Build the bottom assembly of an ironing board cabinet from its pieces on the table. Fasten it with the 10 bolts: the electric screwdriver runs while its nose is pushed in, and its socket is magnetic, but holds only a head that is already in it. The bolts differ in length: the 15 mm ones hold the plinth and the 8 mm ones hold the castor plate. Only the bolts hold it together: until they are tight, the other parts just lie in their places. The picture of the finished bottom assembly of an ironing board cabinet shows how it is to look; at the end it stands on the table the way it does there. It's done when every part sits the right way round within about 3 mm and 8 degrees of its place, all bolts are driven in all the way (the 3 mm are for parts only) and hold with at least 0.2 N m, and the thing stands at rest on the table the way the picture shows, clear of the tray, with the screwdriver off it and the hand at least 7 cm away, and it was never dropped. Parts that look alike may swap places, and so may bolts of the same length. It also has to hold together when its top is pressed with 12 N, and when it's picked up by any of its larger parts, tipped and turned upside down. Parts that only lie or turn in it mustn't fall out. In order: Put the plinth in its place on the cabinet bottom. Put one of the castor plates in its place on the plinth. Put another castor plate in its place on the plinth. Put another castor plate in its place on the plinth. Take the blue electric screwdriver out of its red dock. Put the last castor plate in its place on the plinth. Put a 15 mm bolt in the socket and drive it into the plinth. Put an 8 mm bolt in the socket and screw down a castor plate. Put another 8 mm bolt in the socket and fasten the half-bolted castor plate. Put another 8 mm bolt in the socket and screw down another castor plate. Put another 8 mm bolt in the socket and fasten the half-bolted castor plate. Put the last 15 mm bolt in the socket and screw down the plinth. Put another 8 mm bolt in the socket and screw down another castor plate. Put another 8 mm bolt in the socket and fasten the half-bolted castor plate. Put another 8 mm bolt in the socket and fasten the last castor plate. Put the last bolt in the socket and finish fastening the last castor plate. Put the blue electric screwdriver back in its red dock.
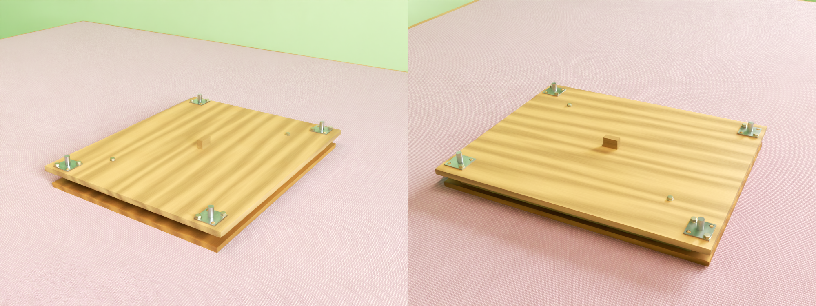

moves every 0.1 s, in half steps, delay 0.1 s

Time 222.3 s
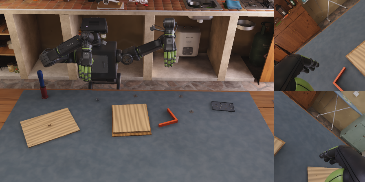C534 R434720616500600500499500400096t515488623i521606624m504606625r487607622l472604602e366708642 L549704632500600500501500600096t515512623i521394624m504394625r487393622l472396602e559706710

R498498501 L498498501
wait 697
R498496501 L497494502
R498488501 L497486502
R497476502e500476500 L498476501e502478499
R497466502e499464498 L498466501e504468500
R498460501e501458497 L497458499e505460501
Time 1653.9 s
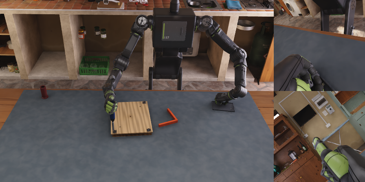C534 R483734551575510434437477426000t565595580i523540565m505541570r489539572l471544570e480733674 L653798645508598520586504448000t518461606i519447608m506457572r490460564l479461558e680723686

hold
hold
hold
hold
hold
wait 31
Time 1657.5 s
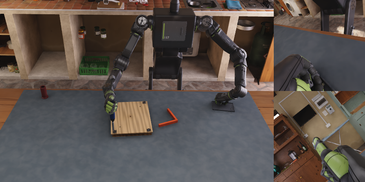C534 R483734551575510434437477426000t565595580i523540565m505541570r489539572l471544570e480733674 L653798645508598520586504448000t518461606i519447608m506457572r490460564l479461558e680723686

L500498504
L500496504i500499500
Lt500503500i499495500
L501496502t500502500m500500501r500500501l500500501
L501496502500498500500m500500502
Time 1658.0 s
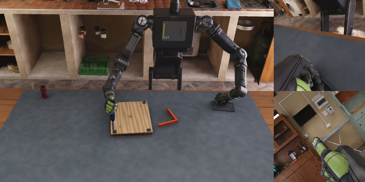C534 R483734551575510434437477426000t565595580i523540565m505541570r489539572l471544570e480733674 L653797645508598520586504448000t518463606i519444608m506457572r490460564l479461558e681723686

L501496502500494500500i500499500r500500501l500500501
L501500502500492500500r500500501
L504500502497490499500
L502500503497492499500
L501502502500496500500
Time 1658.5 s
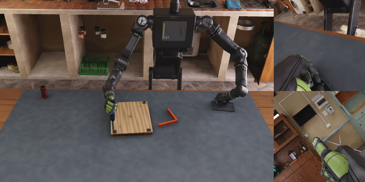C534 R483734551575510434437477426000t565595580i523540565m505541570r489539572l471544570e480733674 L653797645506598520589503454000t518463606i519443608m506457574r491460566l479461559e682722688

hold
hold
hold
Lt499501501
hold
hold
hold
Lt499501502
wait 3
Lt499502501
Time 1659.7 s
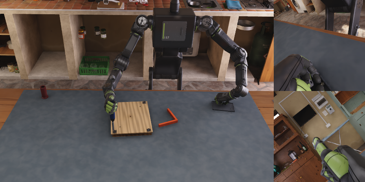C534 R483734551575510434437477426000t565595580i523540565m505541570r489539572l471544570e480733674 L653797645506598521589504455000t518463606i519443608m506457574r491460566l479461559e682723687

hold
Lt498502501
Lt498502502
hold
hold
hold
hold
Lt499503502
Lt498503502
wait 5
Li500501500
Lt499497500i500505500
Lt500496500
Li501505500
Lt500497501
Lt500501500i500501499
Lm500500499r500500499
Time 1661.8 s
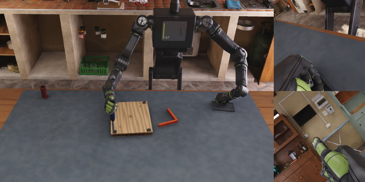C534 R483734551575510434437477426000t565595580i523540565m505541570r489539572l471544570e480733674 L653797645506598520589504455000t518460607i519447609m506457574r491460566l479461559e682723687

Ll500500499
Li500502499
Lt500500501m500500499r500500499
hold
Li500501500
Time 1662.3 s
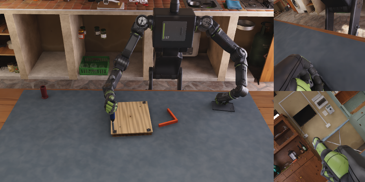C534 R483734551575510434437477426000t565595580i523540565m505541570r489539572l471544570e480733674 L653798645506598521589504455000t518461606i519447608m506457572r491460565l479461558e681723687

hold
hold
hold
hold
hold
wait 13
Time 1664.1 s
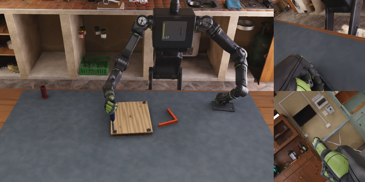C534 R483734551575510434437477426000t565595580i523540565m505541570r489539572l471544570e480733674 L653798645506598520589504455000t518461606i519448608m506457572r491460564l479461558e682723687

hold
hold
hold
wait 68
Lt500499500i501502499l500500499
Lm500500499r499500499
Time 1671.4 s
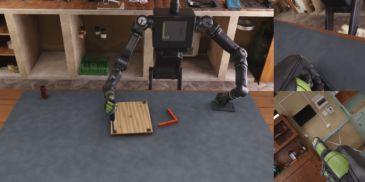C534 R483734551575510434437477426000t565595580i523540565m505541570r489539572l471544570e480733674 L653798645506598520589504455000t518461606i519448608m506457572r491460564l479461558e682723687

Li500502499m500500498r499500498
Ll501499499
hold
hold
L500498504
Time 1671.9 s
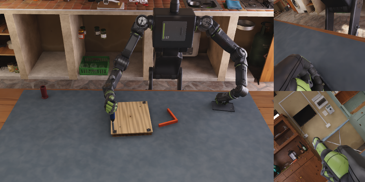C534 R483734551575510434437477426000t565595580i523540565m505541570r489539572l471544570e480733674 L653798645506598521589504455000t518461606i519448608m506457570r490460563l479460557e682723687

L500496504
L499494503
L501492502
L501490502
hold
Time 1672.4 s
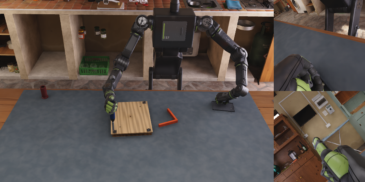C534 R483734551575510434437477426000t565595580i523540565m505541570r489539572l471544570e480733674 L653796645506598521589504455000t517461606i519448608m506457570r490460563l479460557e682722688

hold
hold
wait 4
L499494503
L498488501
hold
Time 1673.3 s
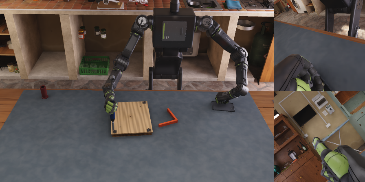C534 R483734551575510434437477426000t565595580i523540565m505541570r489539572l471544570e480733674 L653795645506598521589504455000t517461606i519448608m506457570r490460563l479460557e682722688

L501494502
hold
hold
Li500501499
hold
hold
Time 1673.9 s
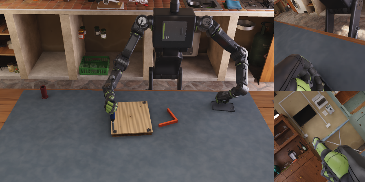C534 R483734551575510434437477426000t565595580i523540565m505541570r489539572l471544570e480733674 L653795645506598521589504455000t517461606i519448608m506457570r490460563l479460557e683721688

hold
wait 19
Li500501500
Lt500498499
hold
hold
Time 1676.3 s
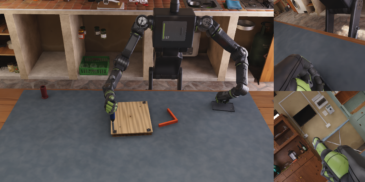C534 R483734551575510434437477426000t565595580i523540565m505541570r489539572l471544570e480733674 L653795645506598521589504455000t517461606i519448608m506457570r490460563l479460557e683721688

hold
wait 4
R500492504 L499494503
R503488505 L498490501
R512482509502500499500 L497484499502500499500
R522476513502500496500 L492478495505500497500
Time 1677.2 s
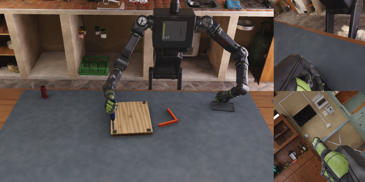C534 R484733552575510434437478426000t565595580i523540565m505541570r489539572l471544570e478733675 L653793645506598521589504455000t517461606i519448608m506457570r490460563l479460557e683721688

R534472517503502493500 L485476491510498494500
R546468521504502491500 L476478484516494492500
R555468525504502488500 L471482480521488492500
R560470529503502486500 L471486476523482491500
R564472531503500486500 L471492476524476490500
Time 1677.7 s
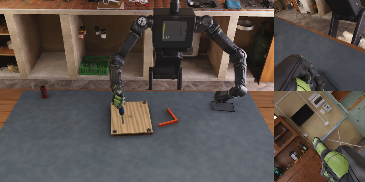C534 R495726556574505433434486426000t565595580i523540565m505541570r489539572l471544570e471732681 L648788641510593535592504461000t517461606i519448608m506457570r490460563l479460557e678722681

R566474532505500485500e460460499 L472494477523470491500
R565476530505502485500e478472495 L475494478522466494500
R568478531505502485500 L475494478523464495500
R565476530503500486500 L476494480524462497500
R568478531506500487500 L476496480522462498500
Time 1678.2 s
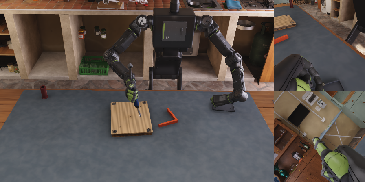C534 R514719565573496432432499427000t565595580i523540564m505541570r489539571l471544570e462724682 L640787635500581559600503495000t517461606i519448608m506457570r490460563l479460557e667724671

R566476532506502487500 L478496479521460499500
R566476532503502486500 L479496480522460501500
R566478532503500486500 L481496484521464504500
R566478532505500485500 L481496484519466505500
R566480532505502485500 L482496485518466506500
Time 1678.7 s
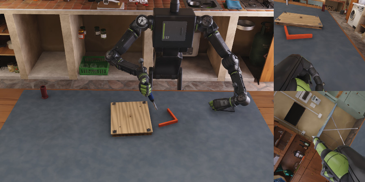C534 R532714573571488430431512428000t565595580i523540564m505541570r489539571l471544570e466726679 L633786629476567570595502531000t517461606i519448608m506457570r490460563l479460557e661725667

R566482532505502485500 L484496486516468507500
R565482530505502485500 L484496489516470507500
R565482530503502486500 L484496489514472508500
R565484530503502486500e547520481 L485496491514472508500
R565484530505502485500 L485496491512474509500e506508510
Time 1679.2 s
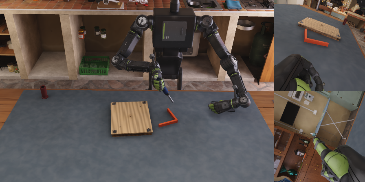C534 R550710580567481428432523431000t565595580i523540564m505541570r489539571l471544570e477732675 L628785625452554569583502556000t517461606i519448608m506457570r490460563l479460557e660728669

R566484532505502485500 L485496491511474507500
R566486532505502485500 L485494491510474508500
R565486533505500485500 L484494493511472510500
R564486531505500485500 L486496492511472510500
R555488529504502488500 L485498491508474509500
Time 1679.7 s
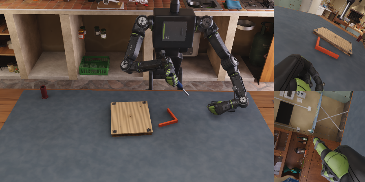C534 R568706588563475427435535432000t565595580i523540564m505541570r489539571l471544570e494738672 L623784621432542560566501575000t517461606i519448608m506457570r490460563l479460557e663732675

R545492524503502489500 L483496492505476509500
R532494518502502492500 L482496494504474507500
R520494514503500493500 L484496493506474506500
R510494508 L484496493505474504500
L481494493502474503500
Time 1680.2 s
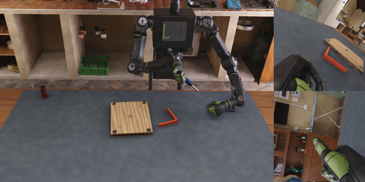C534 R577705592561472425437541434000t565595580i523540564m505541570r489539571l471544570e503741672 L619783618417535544547500588000t517461606i519448608m506457570r490460563l479460557e667737685

L482496494502474503500
L484496493502474503500
L484494493501474502500
L481494493498474501500
L481494493498474501500e506506534
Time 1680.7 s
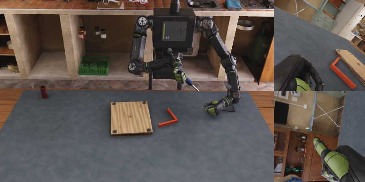C534 R577705592561472426437541434000t565595580i523540564m505541570r489539571l471544570e503741672 L614783615408533523524500597000t517461606i519448608m506457570r490460563l479460557e669740696

L480492494500474500500
L482490494500474500500
L481490495500476500500
L481490495500478500500
L484490496500482500500
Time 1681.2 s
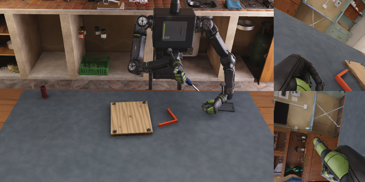C534 R577705592561472426437541434000t565595580i523540564m505541570r489539571l471544570e503741672 L610781612406533503504500600000t517461606i519448608m506457570r490460563l479460557e671741703

L486488497500488500500t501499499
L492490498500492500500
R499496503 L496492500
hold
hold
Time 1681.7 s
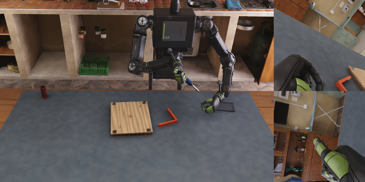C534 R577705592561472426437541434000t565595580i523540564m505541570r489539571l471544570e503741672 L608779611406533495495500600000t518461606i519448608m506457570r490460563l479460557e671742706

hold
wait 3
Li500501499
L497494502
L497492502m500500501
Lr500500501
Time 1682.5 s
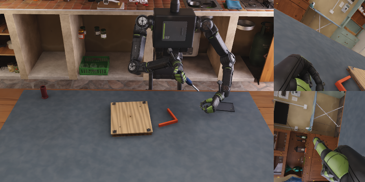C534 R577705592561472426437541434000t565595580i523540564m505541570r489539571l471544570e503741672 L607779611406533495495500600000t518461606i519448608m506457570r490460563l479460557e671742707

Lt500499500l500501501
hold
hold
hold
hold
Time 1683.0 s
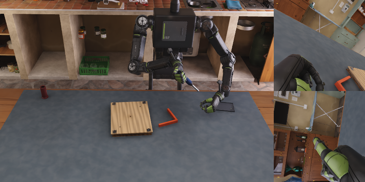C534 R577705592561472426437541434000t565595580i523540564m505541570r489539571l471544570e503741672 L607778611406533495495500600000t518461606i519448608m506457571r490460563l478461557e671741707

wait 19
Lt499499499
hold
hold
hold
hold
